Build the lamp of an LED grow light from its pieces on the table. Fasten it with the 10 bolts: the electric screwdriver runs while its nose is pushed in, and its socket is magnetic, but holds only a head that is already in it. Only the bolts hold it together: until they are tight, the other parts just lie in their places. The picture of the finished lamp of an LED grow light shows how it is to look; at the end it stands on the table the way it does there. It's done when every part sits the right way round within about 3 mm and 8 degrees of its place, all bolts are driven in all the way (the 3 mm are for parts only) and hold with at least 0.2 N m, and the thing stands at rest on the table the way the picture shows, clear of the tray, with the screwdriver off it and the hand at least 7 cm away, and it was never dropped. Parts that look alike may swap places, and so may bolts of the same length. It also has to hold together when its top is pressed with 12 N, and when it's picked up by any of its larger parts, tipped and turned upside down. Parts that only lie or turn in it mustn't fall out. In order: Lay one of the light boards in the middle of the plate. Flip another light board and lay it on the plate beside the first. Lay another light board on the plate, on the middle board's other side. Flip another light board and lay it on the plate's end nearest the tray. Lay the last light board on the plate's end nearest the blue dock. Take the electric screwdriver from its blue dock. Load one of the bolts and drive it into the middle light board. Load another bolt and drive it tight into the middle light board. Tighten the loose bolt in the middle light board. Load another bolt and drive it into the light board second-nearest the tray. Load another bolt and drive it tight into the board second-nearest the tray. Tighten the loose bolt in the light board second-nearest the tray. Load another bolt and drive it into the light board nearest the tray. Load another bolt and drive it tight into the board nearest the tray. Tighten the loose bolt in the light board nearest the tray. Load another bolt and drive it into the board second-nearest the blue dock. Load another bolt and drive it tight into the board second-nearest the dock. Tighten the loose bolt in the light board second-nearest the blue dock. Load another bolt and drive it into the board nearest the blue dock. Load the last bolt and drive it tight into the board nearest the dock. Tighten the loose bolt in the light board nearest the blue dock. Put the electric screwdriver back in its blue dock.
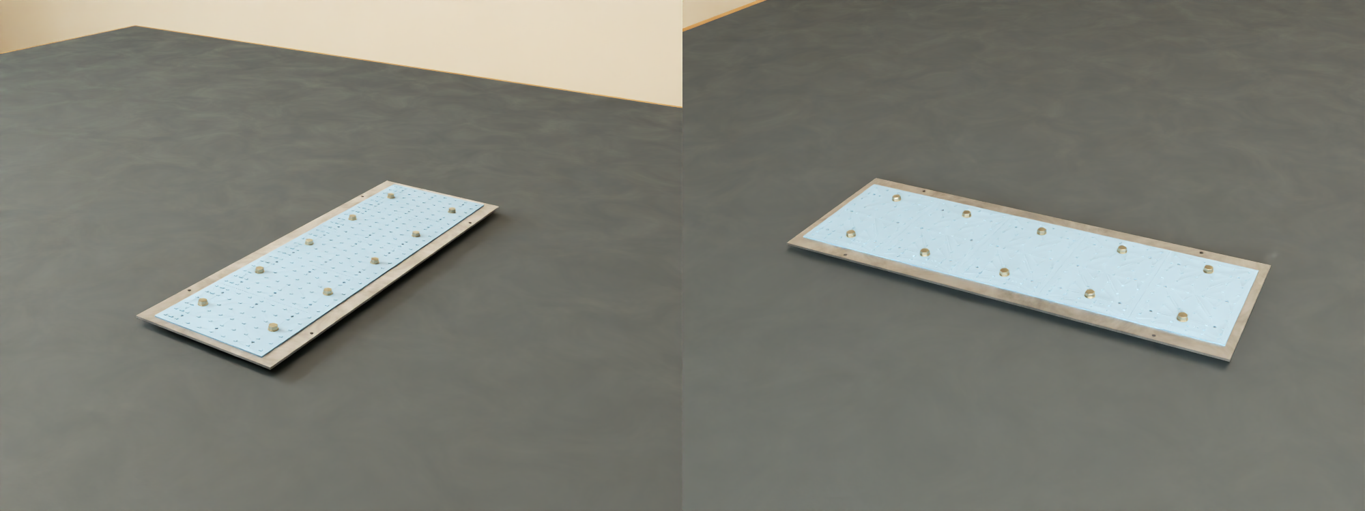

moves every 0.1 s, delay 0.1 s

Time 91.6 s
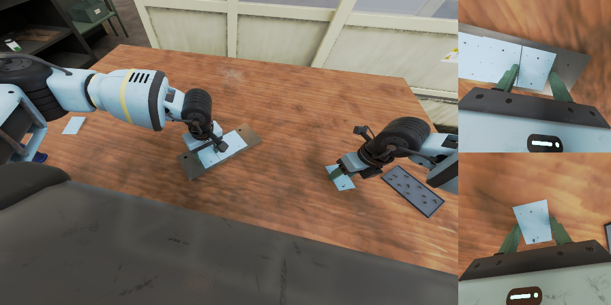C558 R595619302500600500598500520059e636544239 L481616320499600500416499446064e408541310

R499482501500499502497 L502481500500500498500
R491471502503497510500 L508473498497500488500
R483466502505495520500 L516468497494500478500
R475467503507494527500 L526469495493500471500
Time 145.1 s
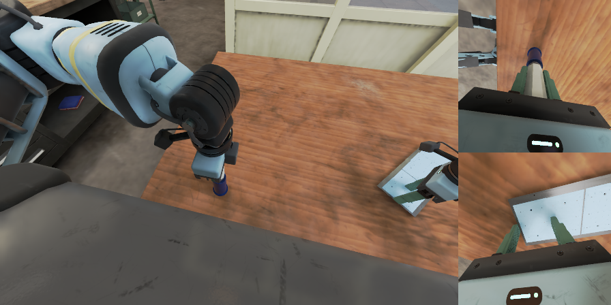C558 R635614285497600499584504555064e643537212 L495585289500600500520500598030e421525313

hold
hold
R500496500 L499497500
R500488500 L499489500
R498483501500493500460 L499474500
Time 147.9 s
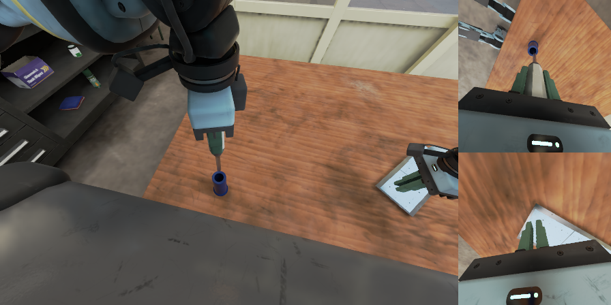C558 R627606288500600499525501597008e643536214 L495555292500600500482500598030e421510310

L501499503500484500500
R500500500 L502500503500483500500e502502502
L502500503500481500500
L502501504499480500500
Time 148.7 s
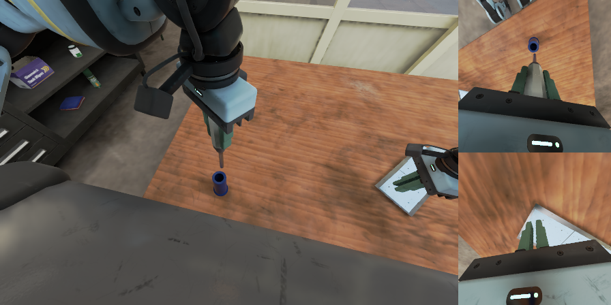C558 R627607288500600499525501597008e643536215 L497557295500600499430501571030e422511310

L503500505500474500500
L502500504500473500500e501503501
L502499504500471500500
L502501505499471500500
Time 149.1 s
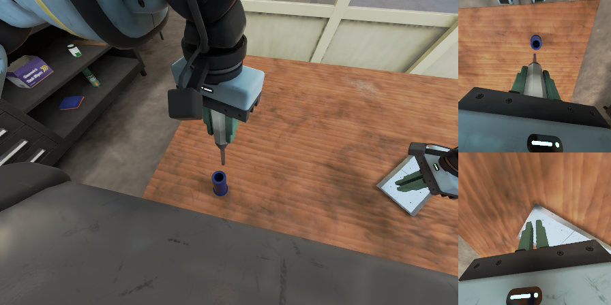C558 R627606288500600499525501597008e643536214 L498556297501600500407501537030e422511310

L503501505500470500500e501503501
Re500498500 L503501505500469500500
L503501505500469500500e501502502
L502500506500469500500
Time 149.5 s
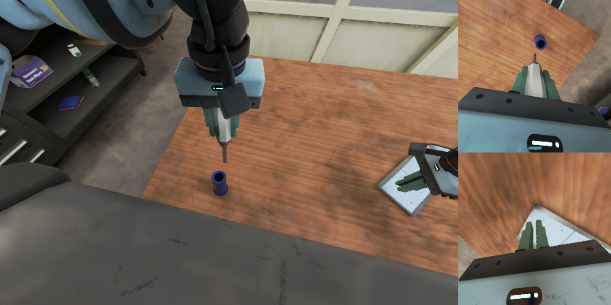C558 R627606288500600499525501597008e643536214 L499557299501600499400501498030e423511310

L502503506499468500500e501504501
L503502505500467500500
L503500505500467500500e502502501
L502499506500468500500
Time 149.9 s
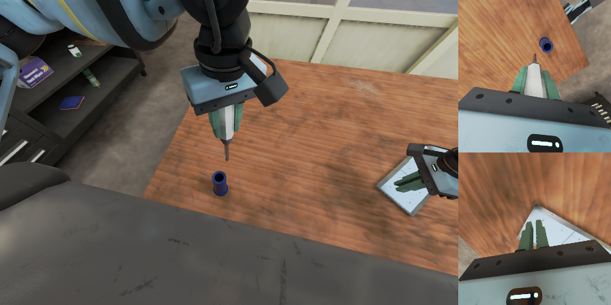C558 R627606288500600499525501597008e643536214 L500558301501600499413500451030e424512311

L502502506500467500500e501503501
L502502505500467500500
L502501505500467500500
L502500506500468500500e501501501
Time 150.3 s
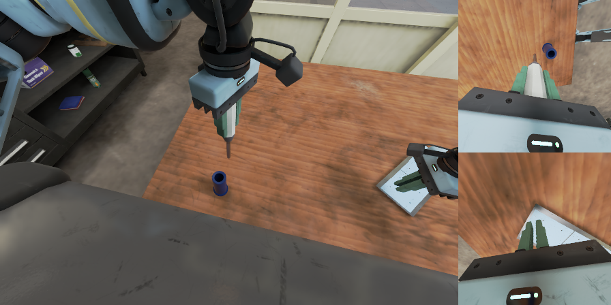C558 R627606288500600499525501597008e643536215 L501559304501600500452500413030e424512311

L502501506500468500500
L502502505500468500500
L502502505500469500500e502503501
L502501505500470500500
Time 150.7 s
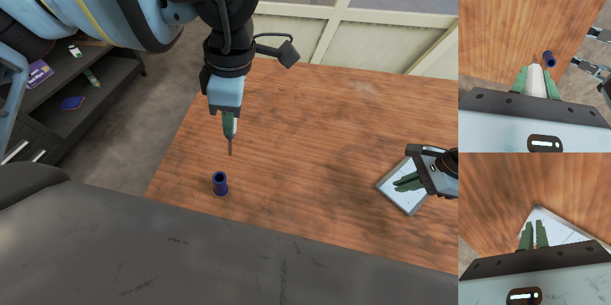C558 R627608288500600499525501597008e643536215 L502561306501600500492500400030e425514312

L501501505499471500500
L501501505499471500500e502502501
Re500503499 L501501505500472501500
L502502505500473501500
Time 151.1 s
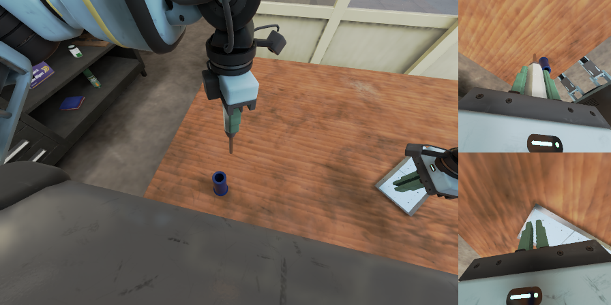C558 R627608288500600499525501597008e643536215 L502562309501600499536499407030e425516312

L502502504500474500500
L501499504501475500500e501501500
L500501504500476500500
L501501504500477500500
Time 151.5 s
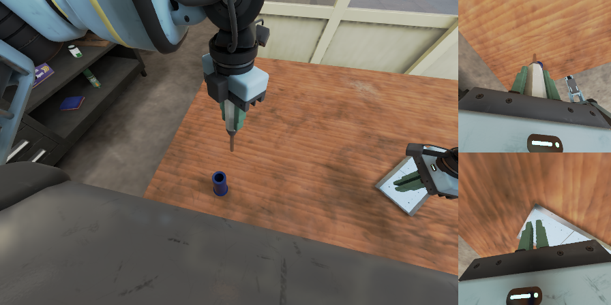C558 R627607288500600499525501597008e643537215 L503562310500600500570500428030e426515312

L501500504500478500500
L501501503500480500500
L501500503500482500500e502503501
L501500503500483501500
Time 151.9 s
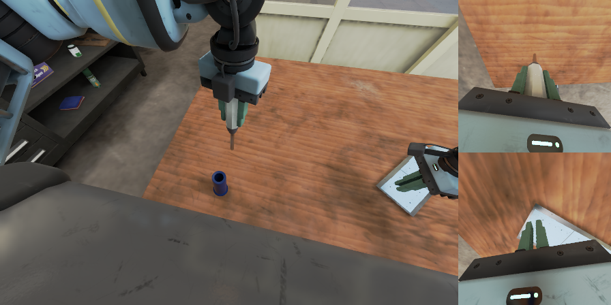C558 R627606288500600499525501597008e643537214 L503562312500600500589500455030e426515312

L500501503500484500500
L500501503500486500500
L500500502500488500500
L501500501500490500500
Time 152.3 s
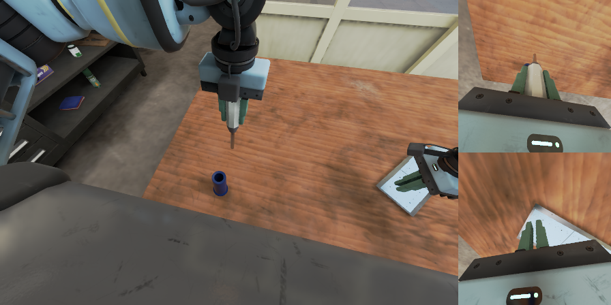C558 R627606288500600499525501597008e643537214 L504563313500600500597500478030e427515312

L501500501500491500500
L500500502500492500500e501503501
L500499501500494500500
L500499501500496500500
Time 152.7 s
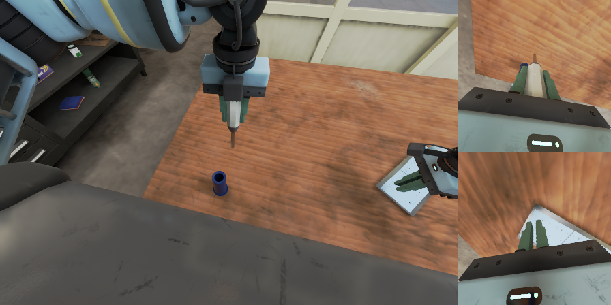C558 R627607288500600499525501597008e643537215 L504564314500600500600500493030e427516313

hold
hold
hold
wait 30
B500498500
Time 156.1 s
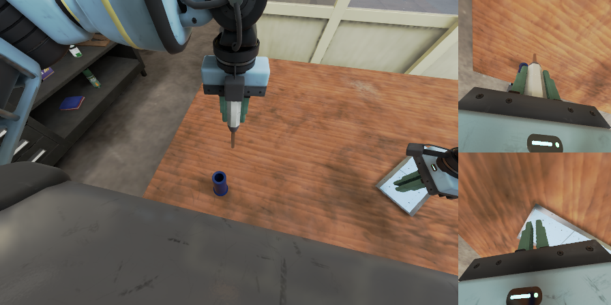C558 R627607288500600499525501597008e643537215 L504564314500600500600500495030e427516313

B500496500
B500494500
B501492500
B501490500
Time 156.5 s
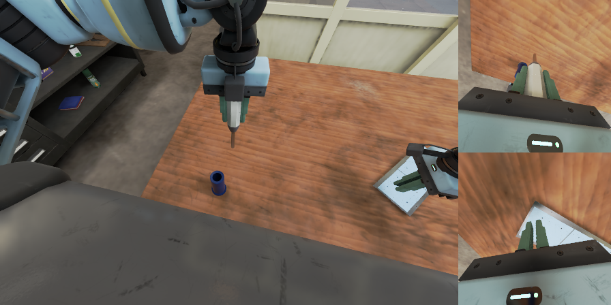C558 R627607288500600499525501597008e643537215 L504564314500600500600500495030e427516313

B501488500
B501486500
B501484500
B501483500
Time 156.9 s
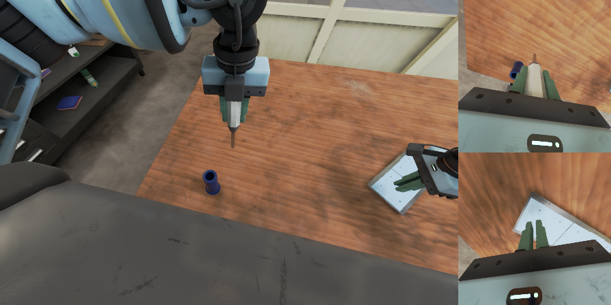C558 R627607288500600499525501597008e642537215 L504564314500600500600500495030e426516313

B501481500
B501479500
B501478500
B502476500
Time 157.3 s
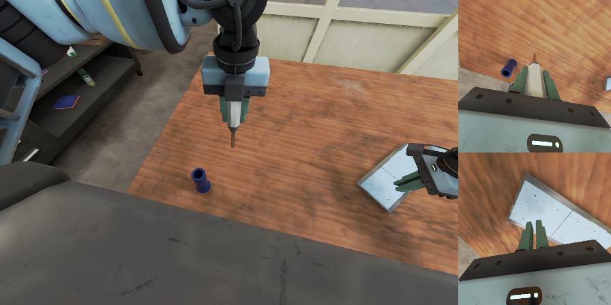C558 R627607288500600499525501597008e642537215 L504564314500600500600500495030e426516313

B502475500
B502473501
B502472501
B502470500
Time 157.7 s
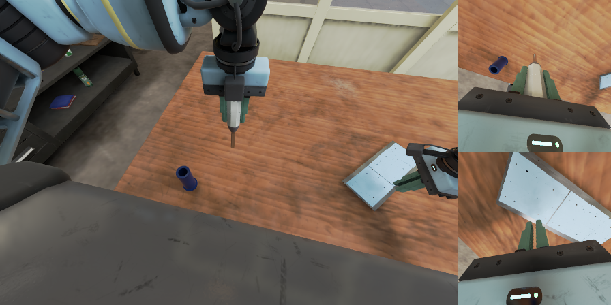C558 R627607288500600499525501597008e642537215 L504564314500600500600500495030e426516313

B502469500
B502468500
B502466500
B502465500
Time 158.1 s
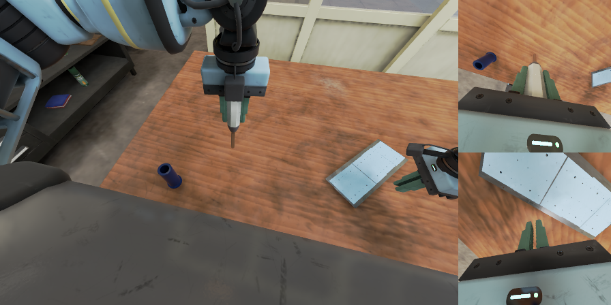C558 R627607288500600499525501597008e643537215 L504564314500600500600500495030e427516313

B502465500
B502464500
B502463500
B502462500
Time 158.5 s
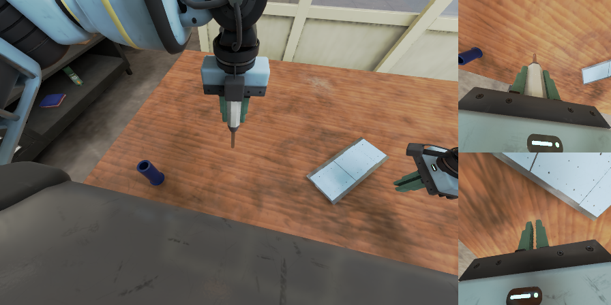C558 R627607288500600499525501597008e641537215 L504564314500600500600500495030e425516313

B503461500
B503461501
L500500500 B503460501
B502460500
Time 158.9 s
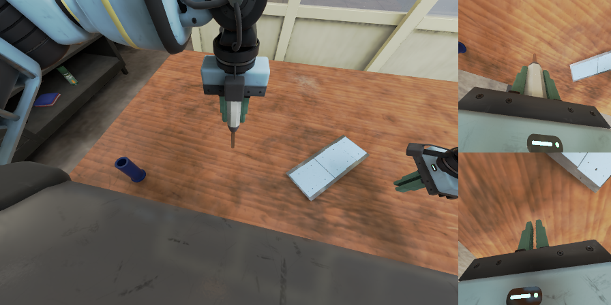C558 R627607288500600499525501597008e643537215 L504564314500600500600500495030e427516313

B502460500
B502459500
B503459500
B503459500
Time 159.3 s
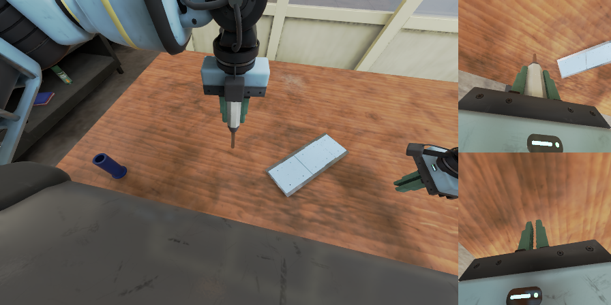C558 R627607288500600499525501597008e641537215 L504564314500600500600500495030e425517313

B503460500
B502460500
B502460501
B503460501
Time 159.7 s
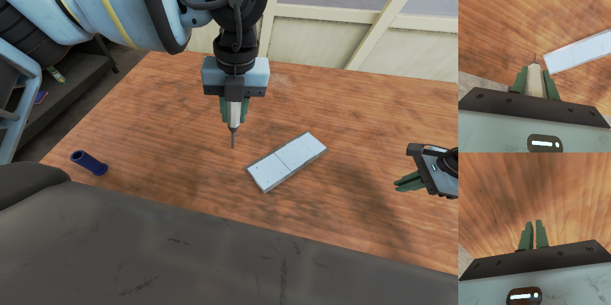C558 R627607288500600499525501597008e643537215 L504564314500600500600500495030e427517313

B503461500
B502461500
B502462500
B502462500
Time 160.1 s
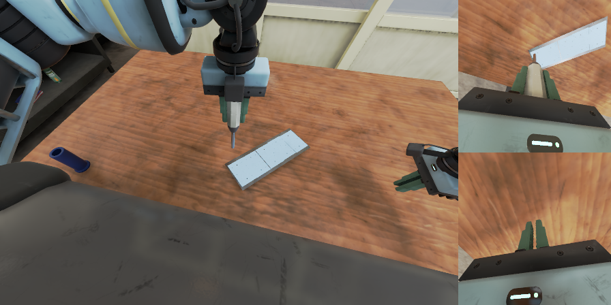C558 R627607288500600499525501597008e643537215 L504564314500600500600500495030e427517313

B503463500
B503464500
B502466500
B502466500
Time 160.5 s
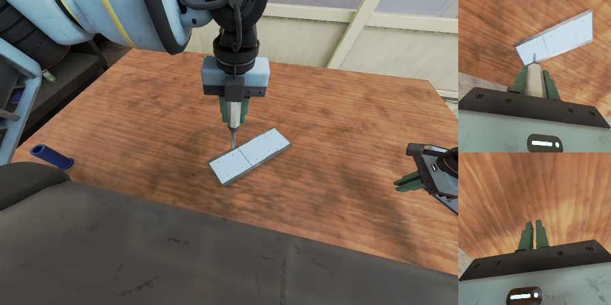C558 R627607288500600499525501597008e641537215 L504564314500600500600500495030e425516313

B502467501
B502468501
B502470500
B502471500
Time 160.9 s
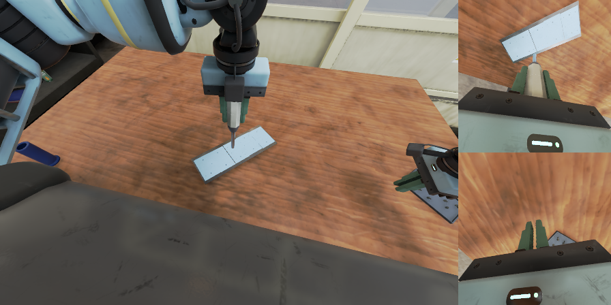C558 R627607288500600499525501597008e643537215 L504564314500600500600500495030e427517313

B502473500
B501474500
B501475500
B501477500
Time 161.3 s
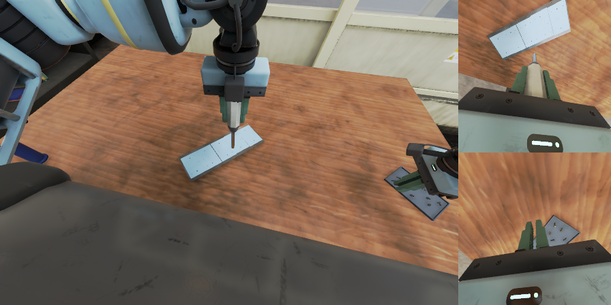C558 R627607288500600499525501597008e642537215 L504564314500600500600500495030e426517313

B502479500
B502480500
B501482500
B501484500
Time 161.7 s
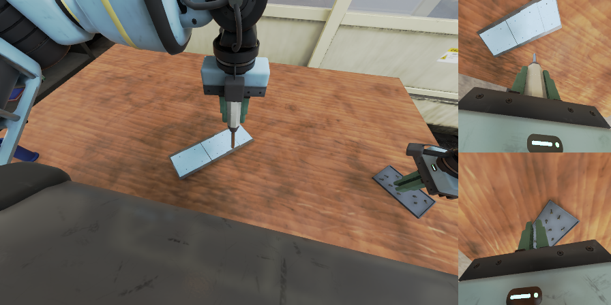C558 R627607288500600499525501597008e642537215 L504564314500600500600500495030e426517313

B501485500
B501487500
B500489500
B500491500
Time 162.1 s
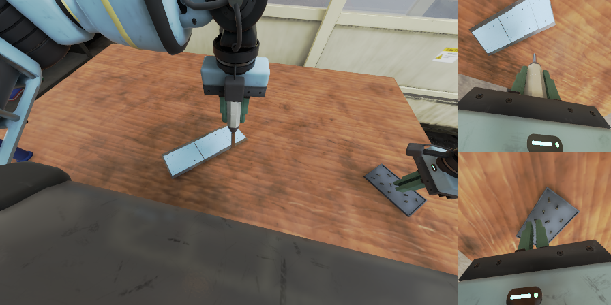C558 R627607288500600499525501597008e642537215 L504564314500600500600500495030e426517313

B500493500
B501495500
hold
hold
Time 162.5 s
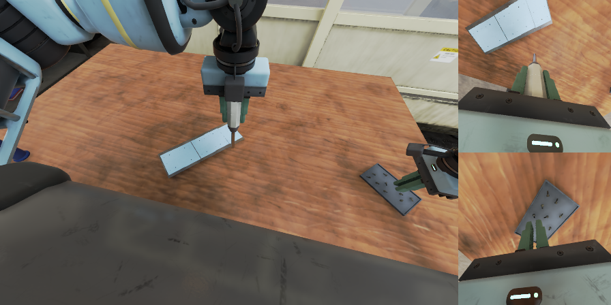C558 R627607288500600499525501597008e643537215 L504564314500600500600500495030e427517313

hold
hold
hold
hold
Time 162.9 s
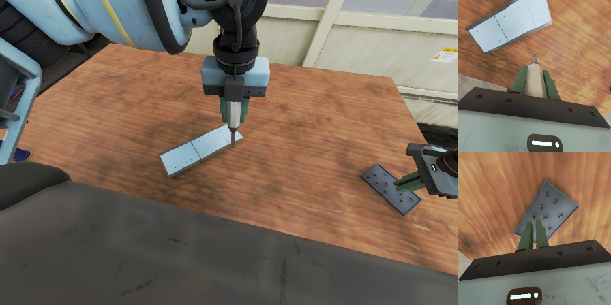C558 R627607288500600499525501597008e643537215 L504564314500600500600500495030e427517313

hold
hold
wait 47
R501506499500501500500
R503515498500503500500
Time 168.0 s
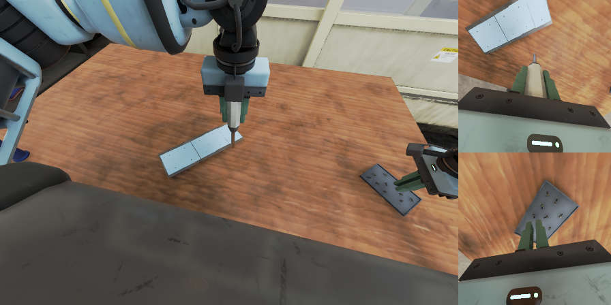C558 R627607288500600499525501597008e643537215 L504564314500600500600500495030e427517313

R504519498500504500500
R503519498500503500500
R501515499500502500500
R501510499
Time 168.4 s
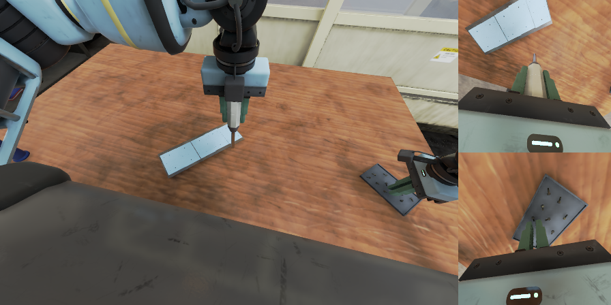C558 R628616287500600499530501595008e643539215 L504564314500600500600500495030e427517313

R501506500
R500505500
hold
hold
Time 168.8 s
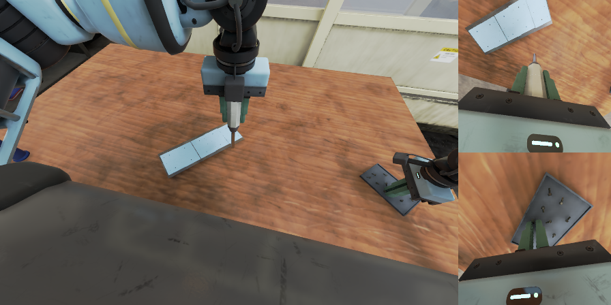C558 R628618287500600499530501595008e643539216 L504564314500600500600500495030e427517313

hold
hold
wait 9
R500501500500500500493
hold
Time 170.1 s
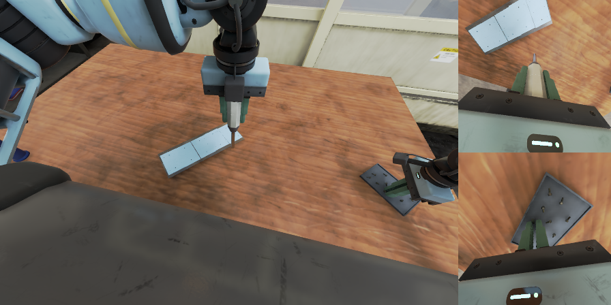C558 R628618287500600499530501595006e643539216 L504564314500600500600500495030e427517313

hold
hold
R500500499
R500499499
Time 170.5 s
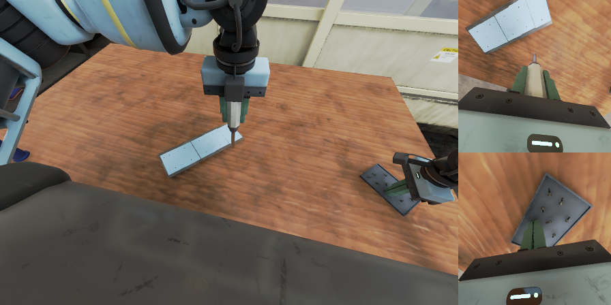C558 R628618287500600499530501595002e643539216 L504564314500600500600500495030e427517313

R500496499
R500492500
R500491500
hold
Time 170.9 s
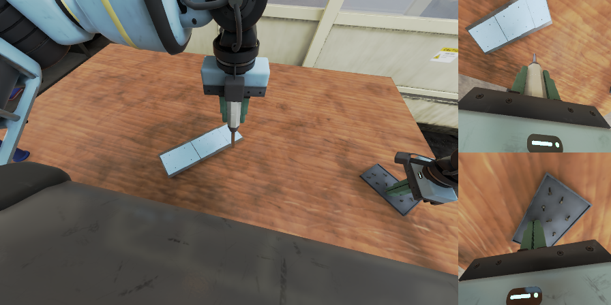C558 R628615287500600499530501595002e643539215 L504564314500600500600500495030e427517313

hold
hold
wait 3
R500496501500500501500 L499500500
R498488501500499502500 L498501500
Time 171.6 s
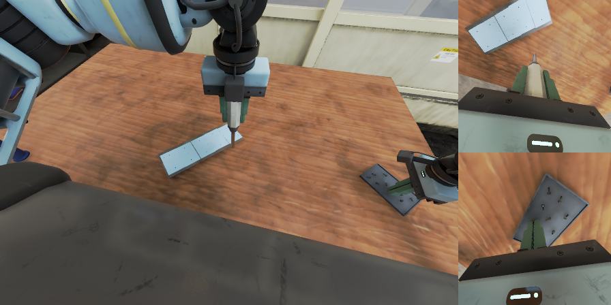C558 R628615287500600499530501595002e643539215 L504564314500600500600500495030e427517313

R491481503500498506500 L497502500
R476477507499496512500 L498502499
R462478511498494516500 L500502500
R453484514498494518500e497497521
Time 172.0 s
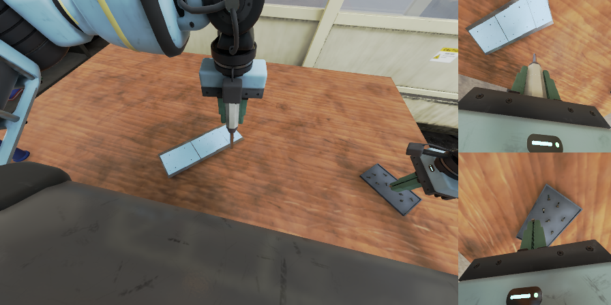C558 R623607289490600498527504596002e643538215 L503565314500600500600500495030e426517313

R449490515498494518500 L500500500
R448494516499494518500
R447497516500494518500
R447498516500495518500
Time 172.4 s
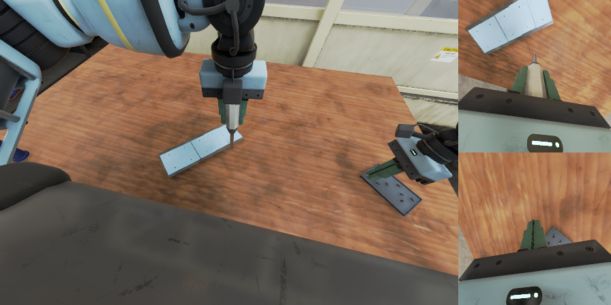C558 R599602296462592493514513598002e640538228 L503565314500600500600500495030e426517313

R446499516500495518500e491508526
R446500515501495517500
R446501515502496517500
R447502515501496517500
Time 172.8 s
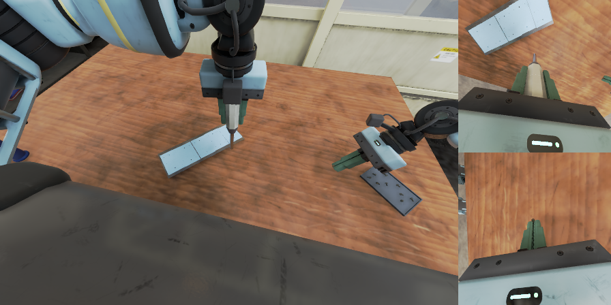C558 R578601302443581490503515599002e637542237 L503565314500600500600500495030e426517313

R447502514501496517500e484517526
R447502514502497516500
R447502514503497516500
R447502514502497516500
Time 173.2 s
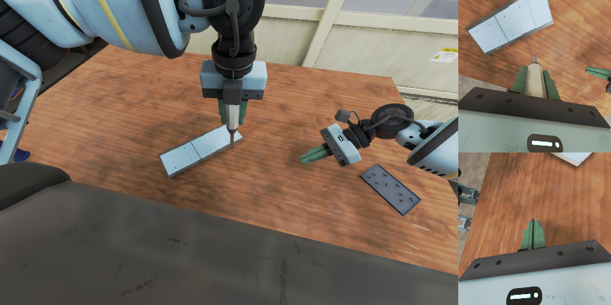C558 R552603309423563487493512599002e628553251 L503566314500600500600500495030e426517313

R447502514502498516500
R447503512503498516500e474527520
R447504510503498516500
R447503508503498516500
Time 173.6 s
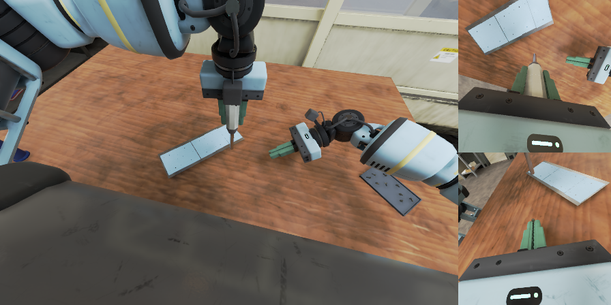C558 R529604314411543485486506599002e616565260 L503565314500600500600500495030e426517313

R449502506503499514500
R457500503502500511500e475519510
R468498500501500507500
R479498498
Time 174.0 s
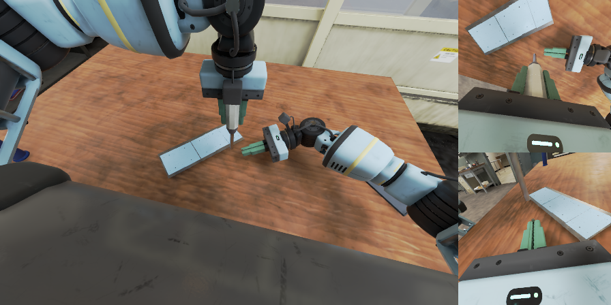C558 R510604316405527484484501599002e606573264 L503565314500600500600500495030e426517313

R488499498
R495500498500500500500
L500499500
hold
